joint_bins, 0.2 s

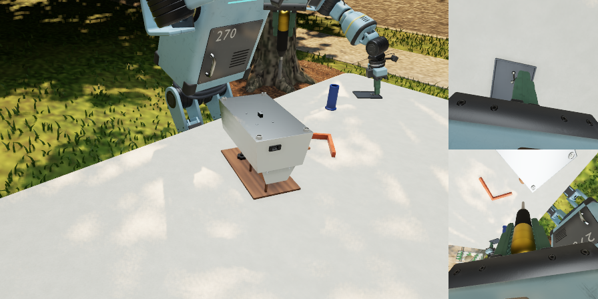R joints 121 38 -75 103 120 -97 124, 414 -119 398, -20 27 -94, -79 -62 -1, 31. L joints 50 82 -57 86 71 -54 58, 398 624 27, 15 16 -98, 74 -67 0, 0. Torso joints 454. Base. Camera 1072 -947 620, -63 59 -51, 67 74 1

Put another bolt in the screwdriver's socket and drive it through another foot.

122 110 127 98 130 137 130 0 127 128 128 128 128 128 128 0 129 128 128 128
